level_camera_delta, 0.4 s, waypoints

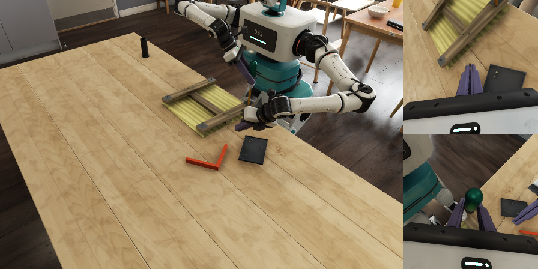R 215 658 1127, 60 78 -18, -29 0 -96, 32. L 146 771 935, -43 75 50, 90 40 17, 2. Base. Camera 839, 0 65 76, 100 1 0

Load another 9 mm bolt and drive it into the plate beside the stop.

R502505502500500500468 L473483557559472502498 B500500500
